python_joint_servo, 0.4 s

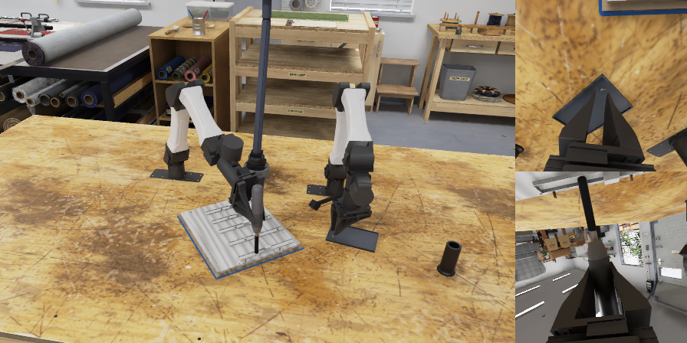R joints 43 20 108 -22 90 0, 470 82 139, 70 65 -28, -68 73 0, 31. L joints -9 1 123 55 89 105, 337 300 34, 0 -1 -100, -91 -42 0, 19. Camera 1373 222 798, -86 -14 -49, -17 99 2
right.servo_j([0.750, 0.341, 1.892, -0.375, 1.570, 0.004])
right.gripper.move(0.031)
left.servo_j([-0.162, 0.025, 2.153, 0.964, 1.558, 1.837])
left.gripper.move(0.019)

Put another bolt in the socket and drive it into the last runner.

right.servo_j([0.750, 0.342, 1.887, -0.367, 1.570, 0.004])
right.gripper.move(0.027)
left.servo_j([-0.158, 0.013, 2.175, 0.953, 1.574, 1.849])
